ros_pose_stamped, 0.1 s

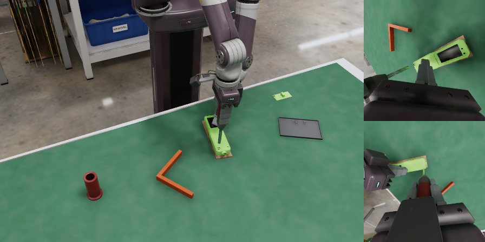R 515 -165 945, -1 -1 -100, 97 -24 -1, 32. L 441 -129 839, 30 -49 -82, -43 70 -57, 0. Base. Camera 1165 -626 1682, -64 32 -69, 44 90 1
right_pose: {position: {x: 0.5151, y: -0.1654, z: 0.9452}, orientation: {x: -0.787, y: -0.617, z: 0.005, w: 0.001}}
right_gripper: {position: 0.0321}
left_pose: {position: {x: 0.4405, y: -0.1291, z: 0.8393}, orientation: {x: -0.259, y: 0.918, z: -0.290, w: 0.081}}
left_gripper: {position: 0.0000}
base: {forward: 0.0000, left: 0.0000, turn_left: 0.000}

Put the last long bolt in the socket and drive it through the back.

right_pose: {position: {x: 0.5146, y: -0.1669, z: 0.9461}, orientation: {x: -0.787, y: -0.617, z: 0.006, w: 0.000}}
right_gripper: {position: 0.0223}
left_pose: {position: {x: 0.4401, y: -0.1305, z: 0.8393}, orientation: {x: -0.259, y: 0.918, z: -0.290, w: 0.081}}
base: {forward: 0.0031, left: 0.0181, turn_left: 0.000}
